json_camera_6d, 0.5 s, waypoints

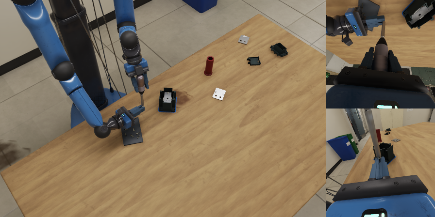R -106 0 1560, 77 -44 46, 64 63 -45, 3. L -97 -95 1428, 20 86 48, 91 -34 23, 39. Base. Camera 1359, -1 -58 -81
{"right": {"position": [-0.106, 0.000, 1.560], "rotation": [0.089, -0.641, -0.763, 0.635, 0.626, -0.452], "gripper": 0.003}, "left": {"position": [-0.097, -0.095, 1.428], "rotation": [-0.359, -0.388, 0.849, 0.912, -0.339, 0.231], "gripper": 0.039}, "base": [0.000, 0.000, 0.000]}

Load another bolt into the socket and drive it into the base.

{"right": {"position": [-0.106, -0.002, 1.558], "rotation": [0.080, -0.638, -0.766, 0.636, 0.624, -0.453], "gripper": 0.000}, "left": {"position": [-0.098, -0.093, 1.431], "rotation": [-0.359, -0.387, 0.849, 0.913, -0.335, 0.233], "gripper": 0.001}, "base": [0.000, 0.000, 0.000]}
